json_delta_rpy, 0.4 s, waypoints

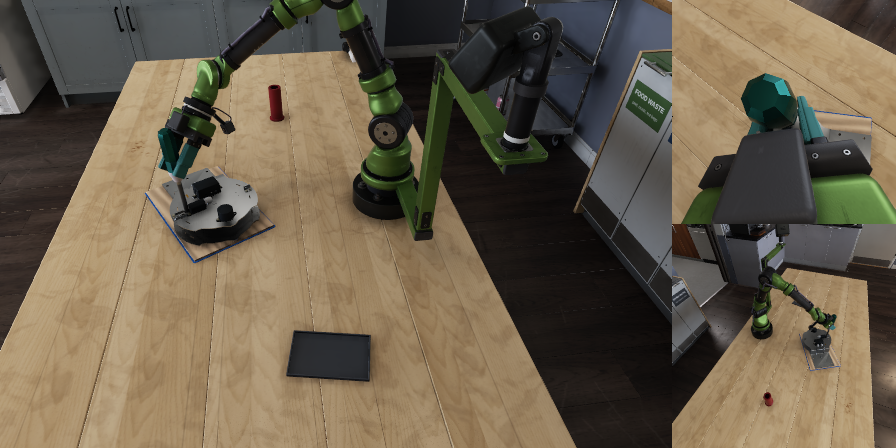R 490 59 180, 48 49 -72, 71 -70 -1, 38. Camera 250 957 765, -9 -75 -65, -99 13 0

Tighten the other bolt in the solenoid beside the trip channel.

{"arm": {"position": {"x": 0.0, "y": 0.1, "z": -4.0}, "rotation": {"roll": -0.4, "pitch": 0.0, "yaw": -0.1}, "grip": 0.30}}
